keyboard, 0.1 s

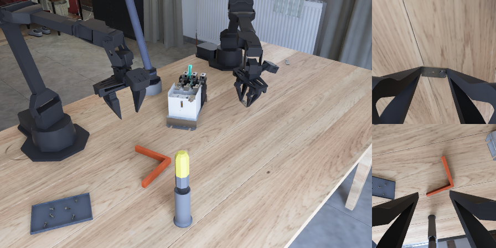R -162 474 803, 9 99 -5, 78 -4 63, 50. L 213 600 1087, -3 99 12, -48 -12 87, 39. Camera 664, 0 54 84, 100 1 0

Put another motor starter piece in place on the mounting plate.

L> a15 s8 k1 q5 x10
